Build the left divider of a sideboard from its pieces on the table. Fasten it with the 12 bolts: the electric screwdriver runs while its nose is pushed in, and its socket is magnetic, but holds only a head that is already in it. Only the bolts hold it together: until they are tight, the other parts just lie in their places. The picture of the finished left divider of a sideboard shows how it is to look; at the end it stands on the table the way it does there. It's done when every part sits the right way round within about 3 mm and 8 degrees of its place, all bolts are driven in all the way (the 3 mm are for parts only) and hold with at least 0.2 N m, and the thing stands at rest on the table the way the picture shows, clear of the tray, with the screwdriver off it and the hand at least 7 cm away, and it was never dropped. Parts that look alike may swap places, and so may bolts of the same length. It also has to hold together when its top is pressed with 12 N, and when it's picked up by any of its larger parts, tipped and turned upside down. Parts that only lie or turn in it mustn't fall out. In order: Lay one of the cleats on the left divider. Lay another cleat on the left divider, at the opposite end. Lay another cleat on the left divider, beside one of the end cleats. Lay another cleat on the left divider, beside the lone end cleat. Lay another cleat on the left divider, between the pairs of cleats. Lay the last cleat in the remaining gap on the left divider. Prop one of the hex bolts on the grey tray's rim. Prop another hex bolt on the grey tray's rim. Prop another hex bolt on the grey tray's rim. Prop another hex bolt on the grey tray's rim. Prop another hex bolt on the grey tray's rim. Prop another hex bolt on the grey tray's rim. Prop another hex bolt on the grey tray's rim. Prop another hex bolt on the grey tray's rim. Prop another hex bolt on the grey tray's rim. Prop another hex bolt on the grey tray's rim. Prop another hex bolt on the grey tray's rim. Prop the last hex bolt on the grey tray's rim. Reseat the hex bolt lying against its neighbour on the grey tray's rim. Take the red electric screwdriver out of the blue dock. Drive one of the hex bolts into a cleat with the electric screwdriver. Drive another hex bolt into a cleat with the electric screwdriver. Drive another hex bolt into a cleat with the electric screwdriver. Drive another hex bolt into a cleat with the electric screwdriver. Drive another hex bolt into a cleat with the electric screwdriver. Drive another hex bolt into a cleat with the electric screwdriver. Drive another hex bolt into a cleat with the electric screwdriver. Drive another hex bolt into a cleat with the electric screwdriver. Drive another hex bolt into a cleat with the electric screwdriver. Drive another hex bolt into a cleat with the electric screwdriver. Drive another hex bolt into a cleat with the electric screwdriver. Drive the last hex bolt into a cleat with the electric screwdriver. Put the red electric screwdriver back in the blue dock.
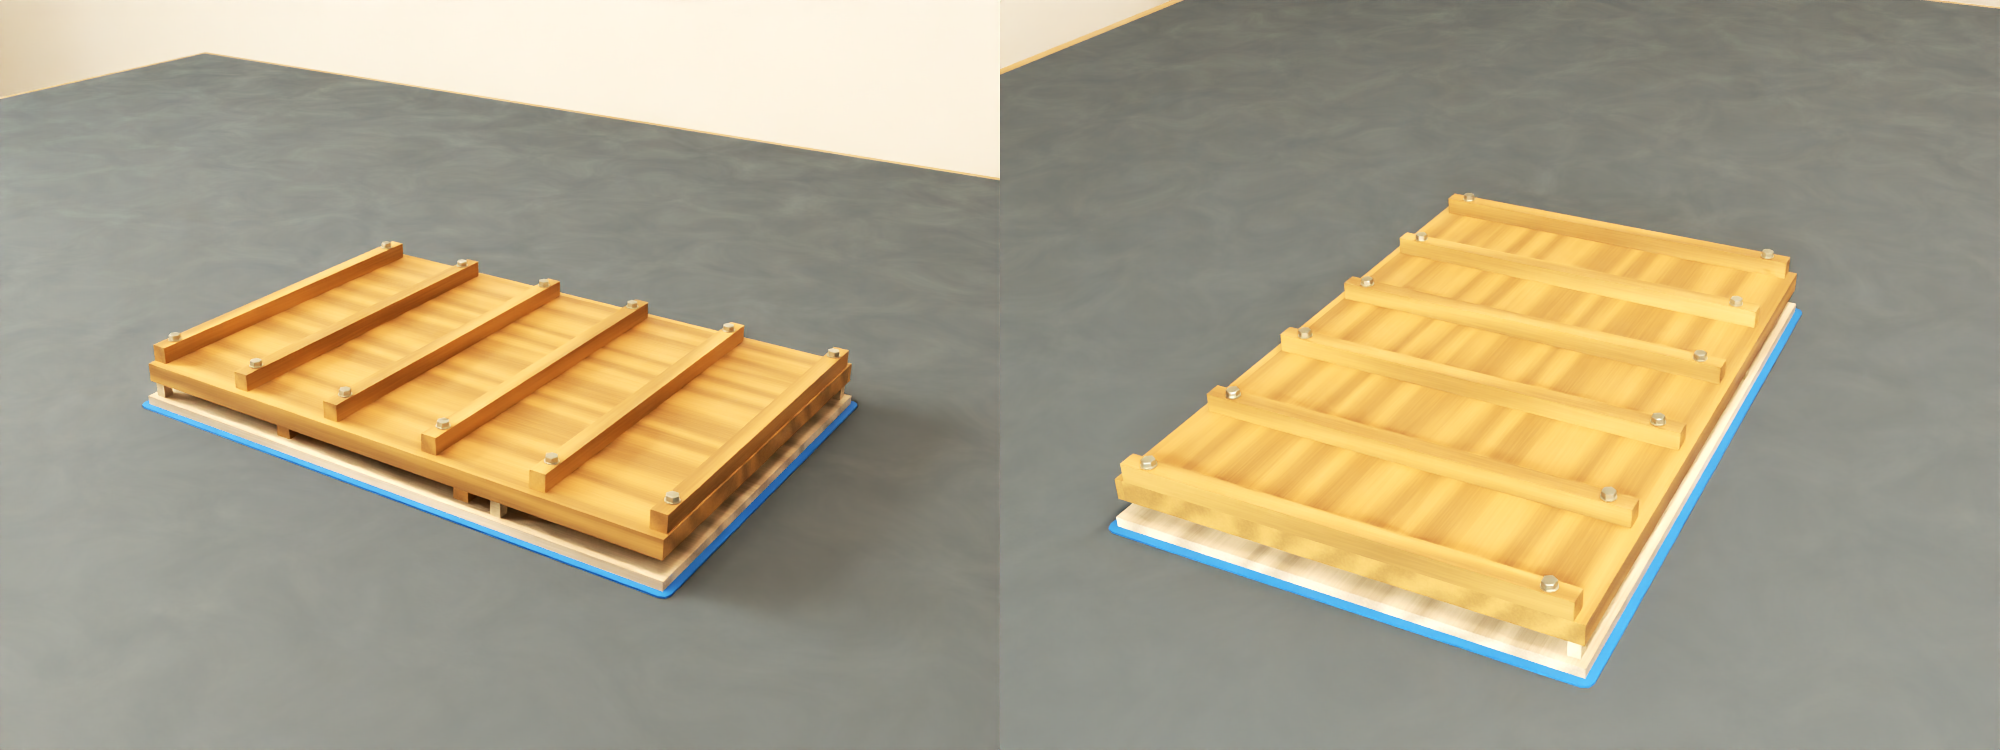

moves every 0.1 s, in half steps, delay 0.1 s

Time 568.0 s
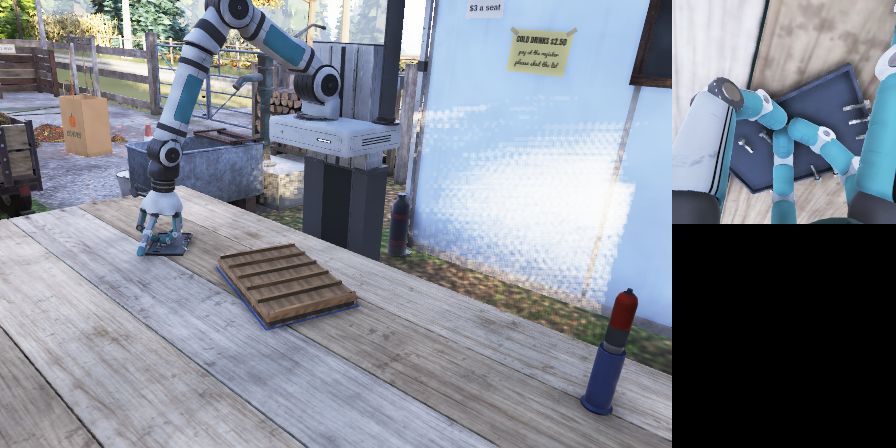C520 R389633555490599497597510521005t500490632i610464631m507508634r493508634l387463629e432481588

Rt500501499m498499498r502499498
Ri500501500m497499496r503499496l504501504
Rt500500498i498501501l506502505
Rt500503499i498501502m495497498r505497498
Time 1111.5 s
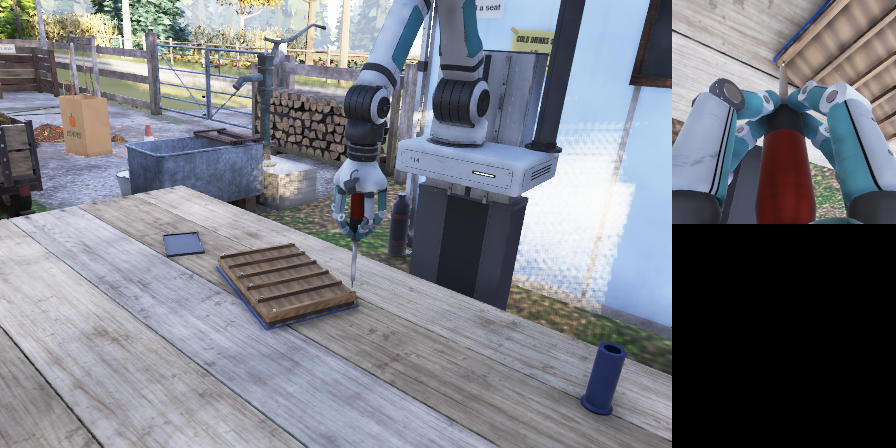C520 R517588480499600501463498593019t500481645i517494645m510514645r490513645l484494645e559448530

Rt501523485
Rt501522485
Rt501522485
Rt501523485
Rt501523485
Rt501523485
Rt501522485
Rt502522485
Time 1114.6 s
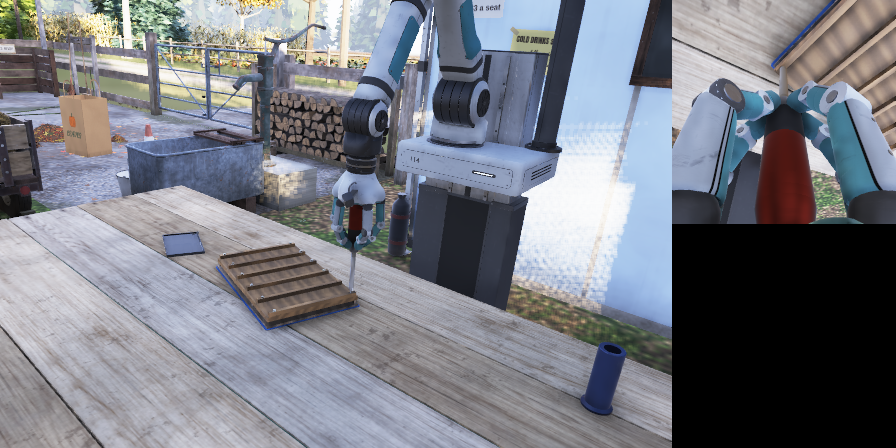C520 R517595480499600502464498593019t500481645i517494645m510514645r490513645l484494645e555450526

Rt502523485
Rt502523485m486480483
R499506504t502523485l528506481
Rt502523485
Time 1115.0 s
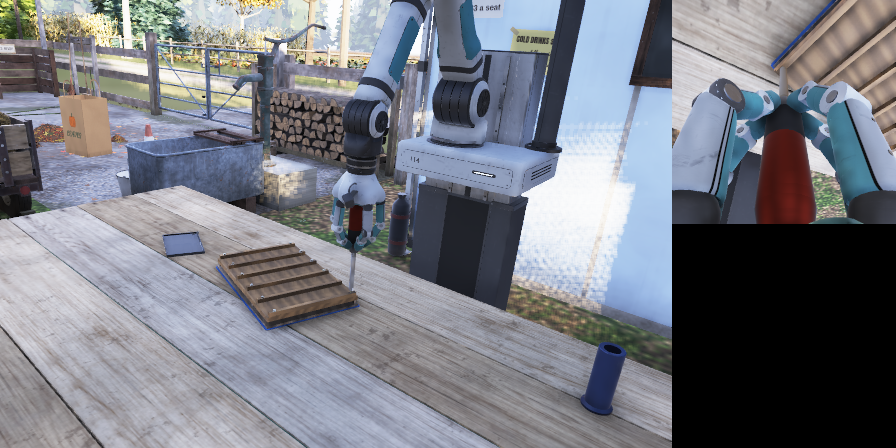C520 R517595480499600501463498593019t500481645i517494645m510514645r490513645l484494645e555450526

Rt502522485
Rt502523485
R501506502t502523485
Rt502523484r516475478l528506480
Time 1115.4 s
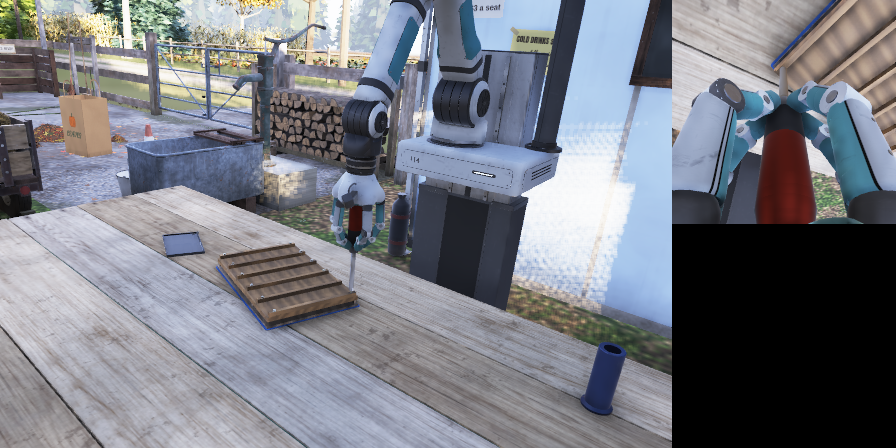C520 R517595480499600501463498593019t500481645i517494645m510514645r490513645l484494645e555450526

Rt502523484
Rt502523484
Rt502523484m485479483
R501506504t502523484i468507476l529506480
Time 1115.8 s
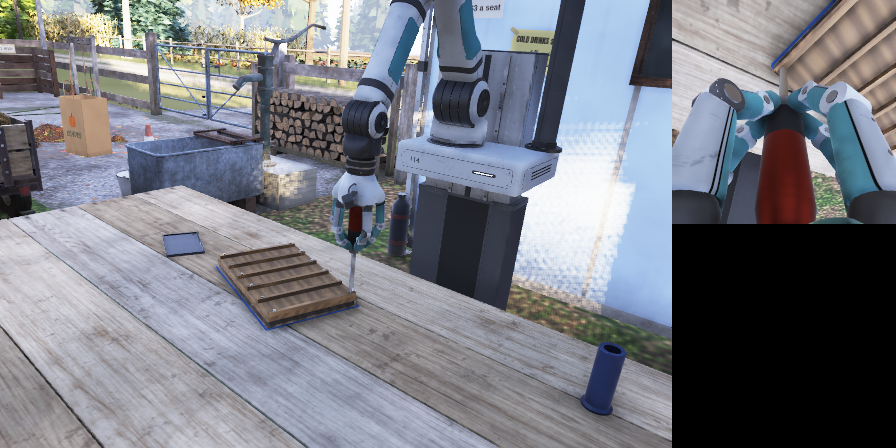C520 R517595480499600502463498593019t500481645i517494645m510514645r490513645l484494645e555450526

Rt502523485
R499506504t502523485
R499508503t502523485
Rt502523485
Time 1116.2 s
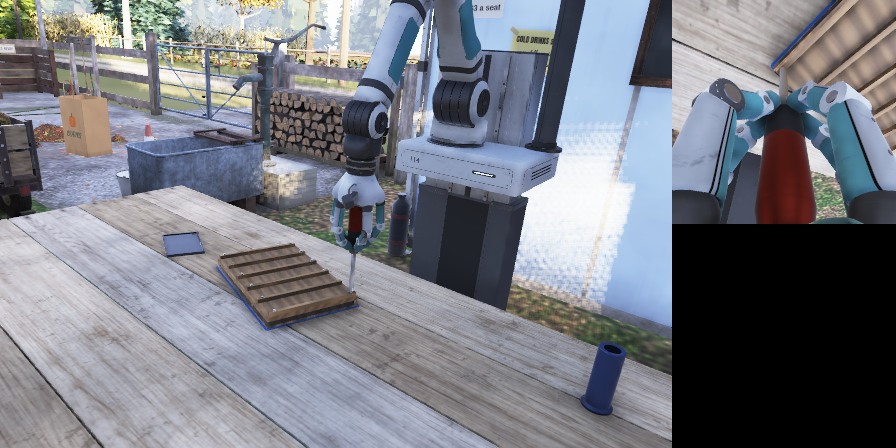C520 R517595480499600501463498593019t500481645i517494645m510514645r490513645l484494645e555450526

Rt502523485
Rt502523485i469507476
R501508504t502523485l528506480
Rt502523485
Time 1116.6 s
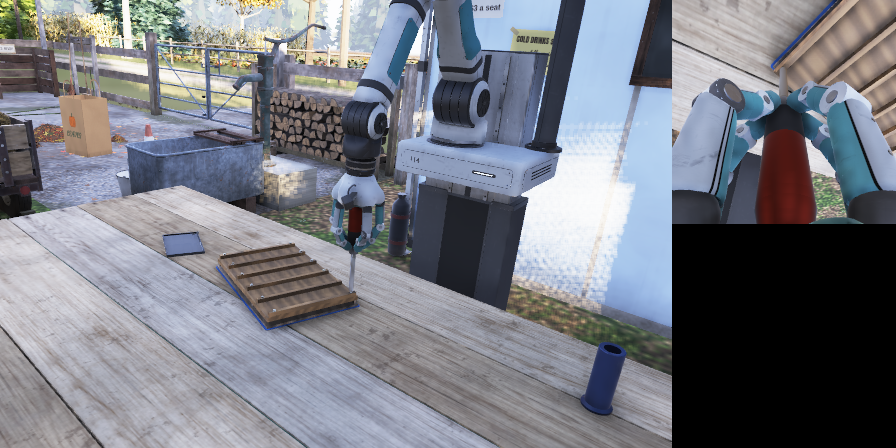C520 R517596480499600501463498593019t500481645i517494645m510514645r490513645l484494645e555451526

Rt502523485m486479483
R499508503t502523485
Rt502523485
Rt502523485
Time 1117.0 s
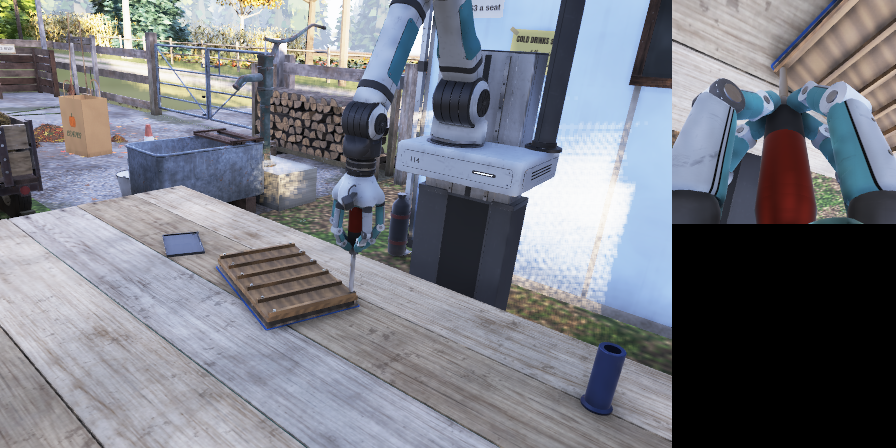C520 R517596480499600501463498593019t500481645i517494645m510514645r490513645l484494645e555451526

R501508504t502523485
Rt502523485
Rt502523485
R501510504t502523485
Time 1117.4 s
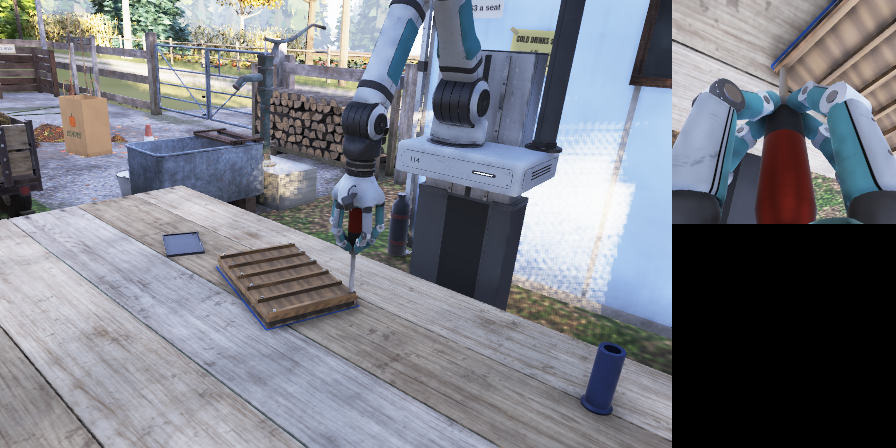C520 R517596480499600501463498593019t500482645i517494645m510514645r490513645l484494645e555451526

Rt502523485
Rt502523485
R499510503t502523484
Rt502523484
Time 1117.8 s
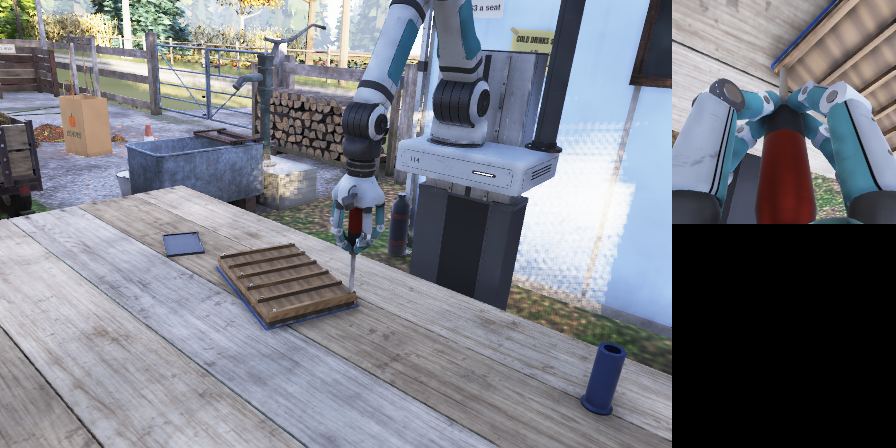C520 R517596480499600501463498593019t500482645i517494645m510514645r490513645l484494645e555451526

Rt502523485
R501510504t502523484l528507480
Rt502523485
Rt502523484m485479482
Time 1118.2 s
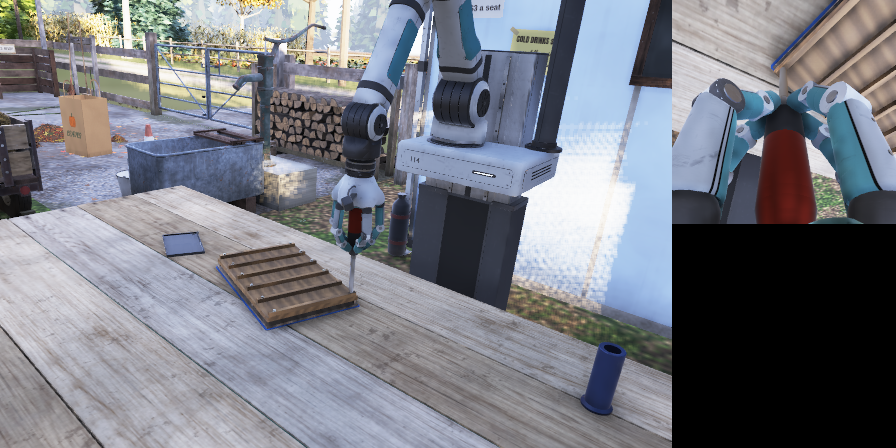C520 R517596480499600501463498593019t500482645i517494645m510514645r490513645l484494645e554451525

Rt502523484
Rt502523484
Rt502523484i468506476
Rt502523485
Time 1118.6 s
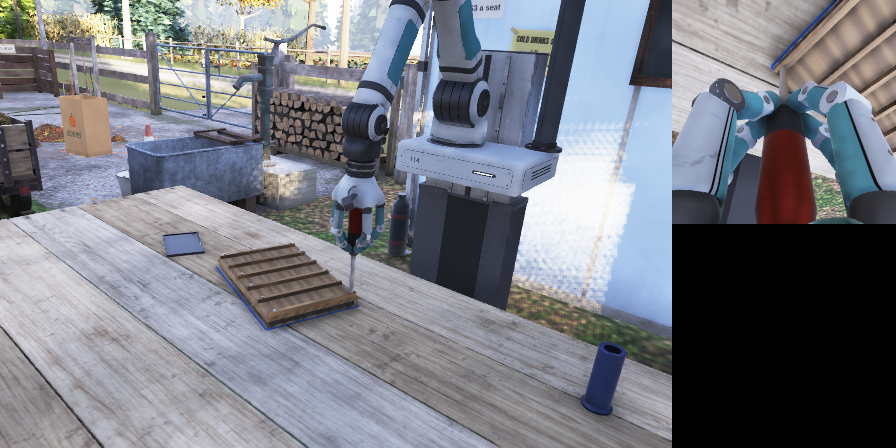C520 R517596480499600501463498593019t500482645i517494645m510514645r490513645l484494645e555451525

Rt502523485
Rt502523485
Rt502523485
Rt502523485
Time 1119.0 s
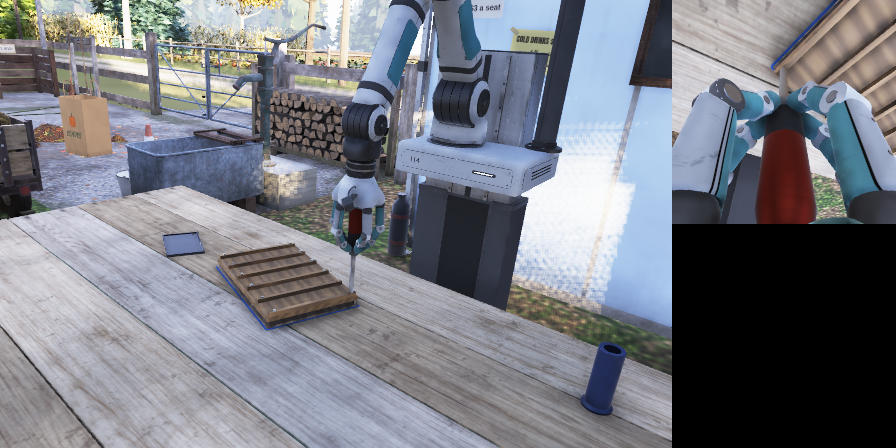C520 R517597480499600501463498593019t500482645i517494645m510514645r490513645l484494645e554451525

Rt502523485
Rt502523485
Rt502523485
Rt502523485
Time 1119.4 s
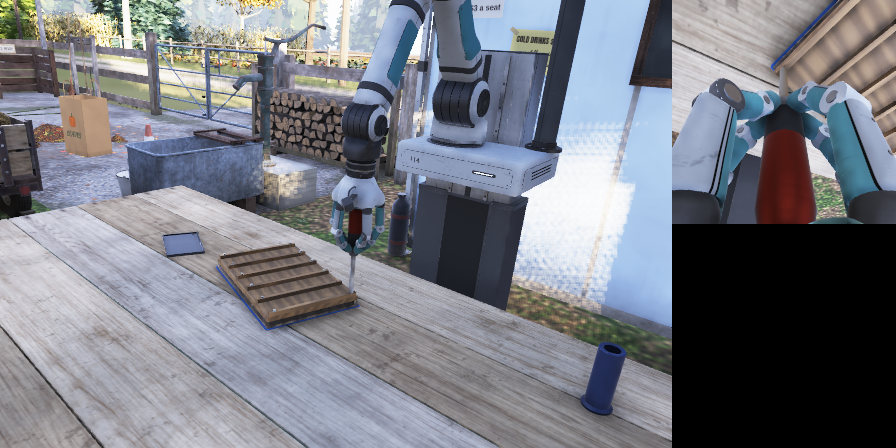C520 R517597480499600501463498593019t500482645i517494645m510514645r490513645l484494645e554451525

Rt502523485
Rt502523485
Rt502523485i471511478m481482483r512473478l529500481
Rt502522485r511472478l529499481
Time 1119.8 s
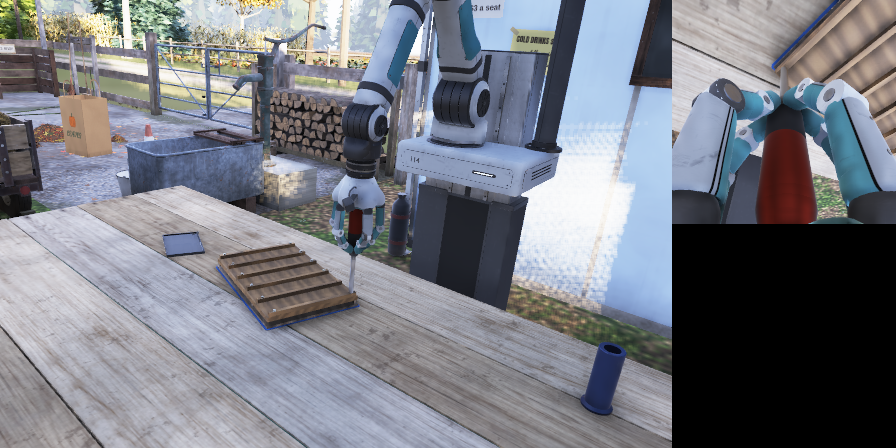C520 R517597480500600501463499593019t500481645i516491645m514511645r494515645l484498645e554451525

Rt502522485
Rt502522485i470510477m483481483
Rt502523485r514474478l529503481
Rt502524484i469509476l529504480
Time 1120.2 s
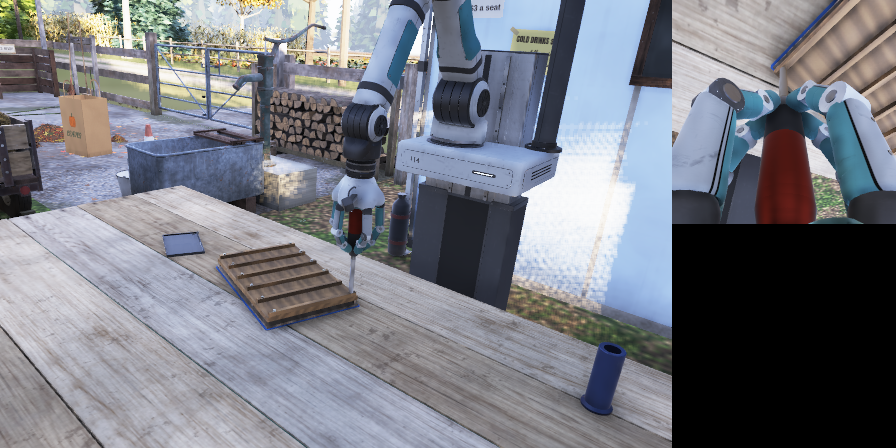C520 R517597480499600501463498593019t500481645i517493645m511513645r491513645l484495645e554451525

Rt502524484m484480482
Rt502524484
Rt502524484
Rt502524484
